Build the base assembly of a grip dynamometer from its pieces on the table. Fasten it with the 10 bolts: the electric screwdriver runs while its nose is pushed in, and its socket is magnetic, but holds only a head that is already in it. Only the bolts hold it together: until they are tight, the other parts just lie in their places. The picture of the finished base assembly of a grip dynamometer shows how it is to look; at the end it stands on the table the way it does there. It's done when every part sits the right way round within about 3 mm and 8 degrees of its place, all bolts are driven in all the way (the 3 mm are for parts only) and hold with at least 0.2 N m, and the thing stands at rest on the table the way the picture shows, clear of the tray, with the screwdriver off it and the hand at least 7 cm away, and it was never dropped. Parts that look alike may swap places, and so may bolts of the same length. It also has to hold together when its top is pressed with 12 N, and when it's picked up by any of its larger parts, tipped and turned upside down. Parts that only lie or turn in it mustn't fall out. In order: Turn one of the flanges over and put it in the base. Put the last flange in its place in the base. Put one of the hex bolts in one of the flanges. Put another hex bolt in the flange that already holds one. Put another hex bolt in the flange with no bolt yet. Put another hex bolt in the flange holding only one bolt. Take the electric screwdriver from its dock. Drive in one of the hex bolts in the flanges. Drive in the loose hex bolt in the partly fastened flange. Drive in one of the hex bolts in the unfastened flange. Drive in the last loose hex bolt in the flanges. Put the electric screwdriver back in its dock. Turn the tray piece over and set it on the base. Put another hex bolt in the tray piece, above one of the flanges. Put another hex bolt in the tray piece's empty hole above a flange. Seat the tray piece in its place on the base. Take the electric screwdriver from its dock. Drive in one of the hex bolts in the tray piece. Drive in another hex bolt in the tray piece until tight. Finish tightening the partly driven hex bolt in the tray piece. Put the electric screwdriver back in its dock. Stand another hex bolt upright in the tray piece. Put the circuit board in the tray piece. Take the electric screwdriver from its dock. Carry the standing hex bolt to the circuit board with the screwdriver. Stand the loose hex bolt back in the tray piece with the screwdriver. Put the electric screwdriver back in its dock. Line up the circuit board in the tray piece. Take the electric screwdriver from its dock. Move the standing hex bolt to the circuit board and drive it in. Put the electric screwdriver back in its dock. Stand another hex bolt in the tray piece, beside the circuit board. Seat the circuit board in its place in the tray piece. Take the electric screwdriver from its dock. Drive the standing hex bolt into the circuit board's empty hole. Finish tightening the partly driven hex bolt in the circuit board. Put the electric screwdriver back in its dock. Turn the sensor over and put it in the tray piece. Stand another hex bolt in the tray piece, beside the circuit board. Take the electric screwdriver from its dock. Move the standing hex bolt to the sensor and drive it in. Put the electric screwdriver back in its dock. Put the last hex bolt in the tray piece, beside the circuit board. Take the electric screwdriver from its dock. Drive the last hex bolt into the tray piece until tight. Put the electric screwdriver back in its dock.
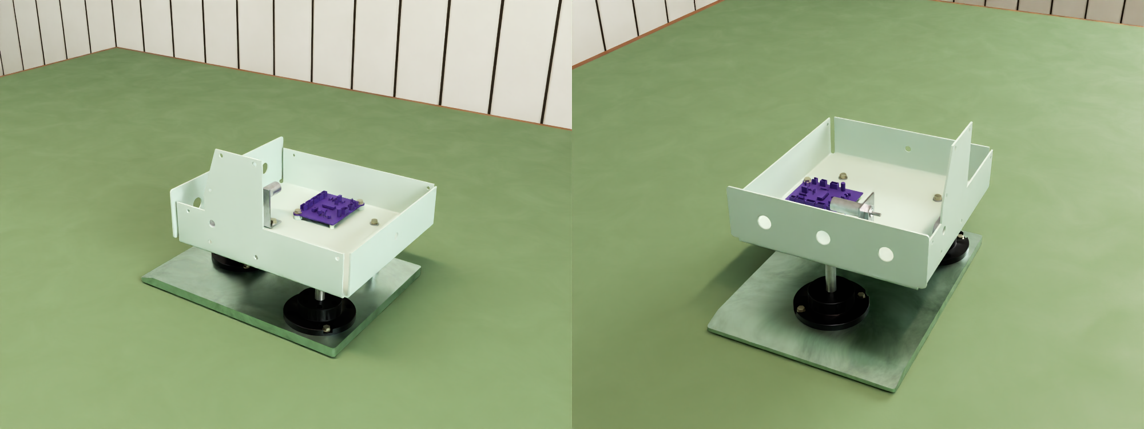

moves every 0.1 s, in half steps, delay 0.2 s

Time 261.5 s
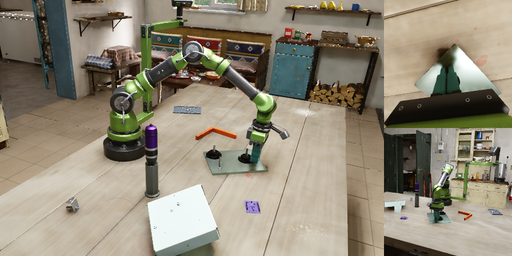C524 R565648504493600503458500409006e505555526

hold
hold
hold
hold
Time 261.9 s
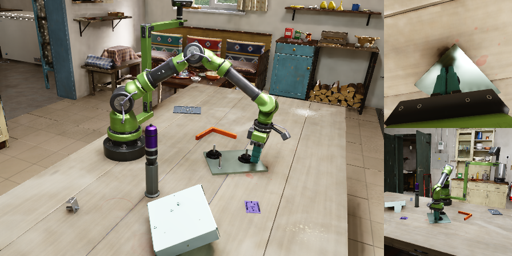C524 R565649504492600503458500409006e505555526

hold
hold
hold
R499502498501498502500
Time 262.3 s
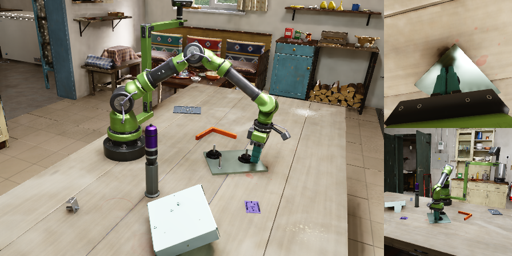C524 R565649504492600504458500409006e505555526

R499502498502498504500
R499504498502500506500
R499504498504500509500
R499504498506500513515
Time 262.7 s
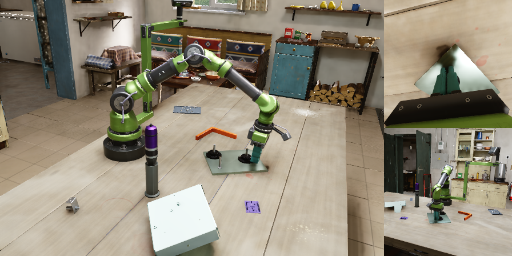C524 R565649504490599505458500409006e506557525

R499504498504500509504
R499502498
R499490498498500501500
R499478498498500501518
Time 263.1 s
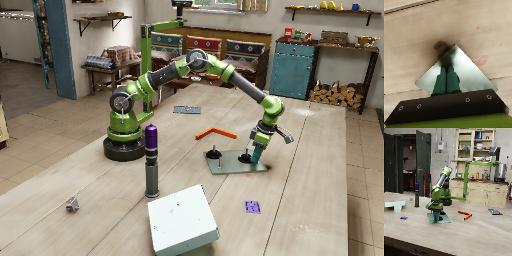C524 R565649504484598508458501409006e508560523

R500470500
R500474500
R500486500
R500494500
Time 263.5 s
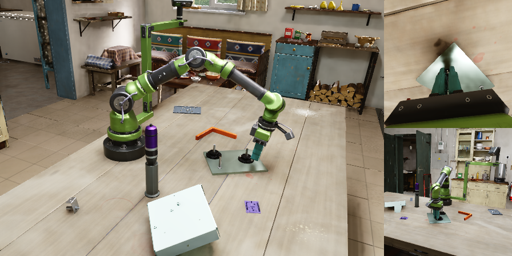C524 R565643503484598507458500409024e507558523

hold
hold
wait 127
R499494503
R498474505502498499500
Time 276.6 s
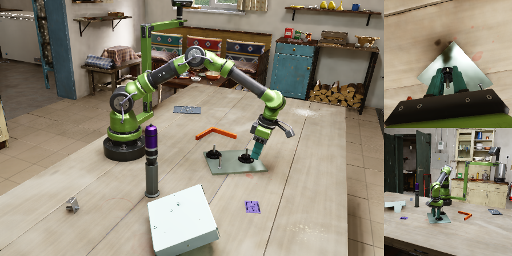C524 R565643503484598507458500409024e506558523

R493456518506492498500
R478446540511484495500
R463440562515478494504
R455434572517476493500
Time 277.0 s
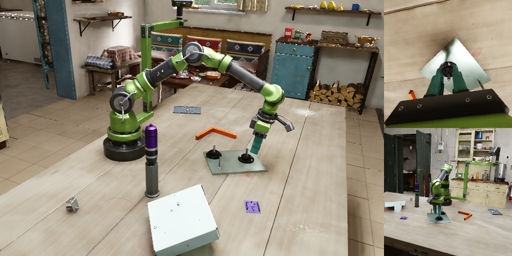C524 R562634509485598512466506406024e502551524

R452432575518474492500
R453434577518474490500
R456436580519474489500
R456438580519472489500
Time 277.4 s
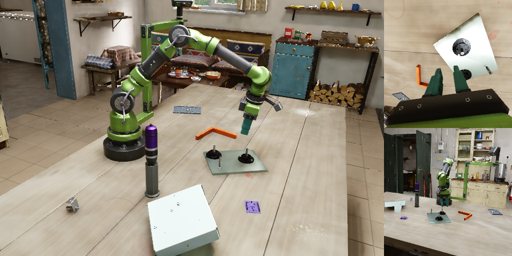C524 R552620525489597521485519403028e489538527

R452440580519472488500
R451444584520470485500
R451450589521468484500
R448458592523466482500
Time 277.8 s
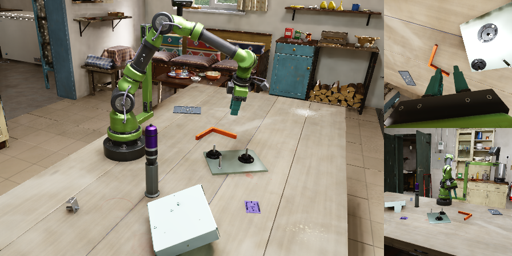C524 R543609540493595531505532405028e474528528

R447466593524466479504
R444474596523466477500
R444484598522466475500
R448494601523466473500
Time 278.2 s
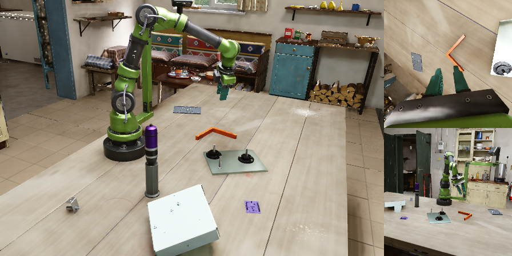C524 R530601563498588547537544418032e461523527

R450502600524466470500
R450508600521466469500
R449514598521468467500
R448524597520472470500
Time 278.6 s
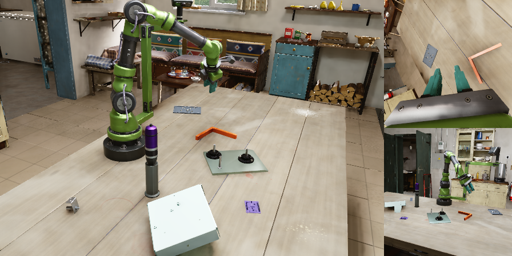C524 R521601582503581559562545436032e452522527

R449534594520474470500
R451542589517476469500
R455548583515478469500
R460556578514480472500
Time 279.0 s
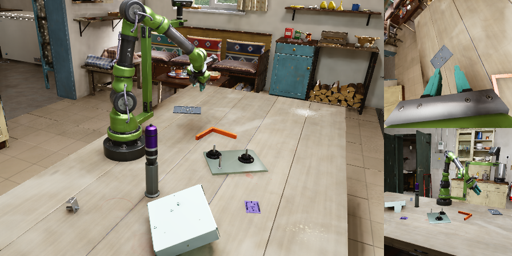C524 R509609604508570571584533458032e452522529

R464562577515482474500
R467566575513484475500
R466570573512484473500e568534558
R466568572512486473500e568542562
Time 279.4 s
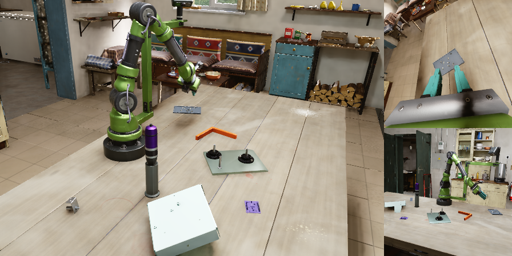C524 R500623620510562578594520473032e462525537

R467566571512488473500e565550565
R470562567511488476500e558556569
R474558557508490479500e549556562
R485550537505494487500e542550543
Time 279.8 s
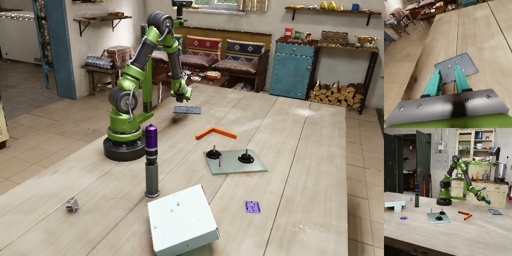C524 R493637634511554584599504484032e476535551

R495536519503498492500e534538524
R501518508
hold
R500500500
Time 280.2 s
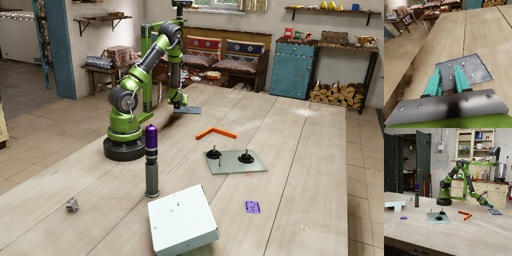C524 R491643638512551585599499486032e483543557

hold
R500500500
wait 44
R500500500500500500480
R500502500500502500500
R503506501500504500500e507506501
R503510503500506500500
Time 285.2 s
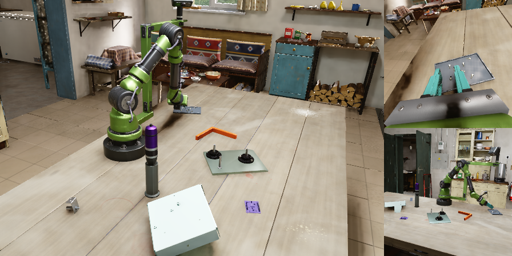C524 R491643638513551585599500485032e482543557

R503514503500508500500e510514509
R503518501500510500500
R504518500500512500500e510516513
R503516501500510500500
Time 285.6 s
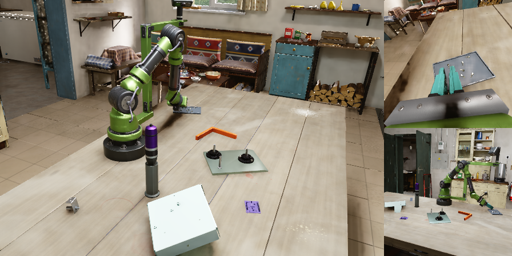C524 R492646639518551584598500480012e484545559

R503514501500508500500e511514506
R501512502500506500500
R503508501e511510500
R500504500500502500500
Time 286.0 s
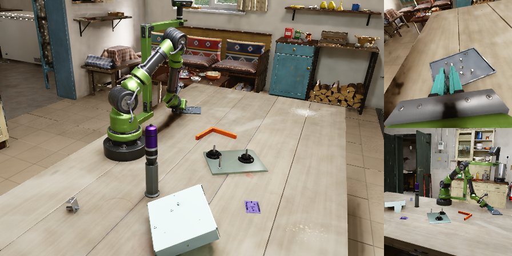C524 R493649639523551583596500473012e486548561

hold
hold
R500504500498500501488
hold
hold
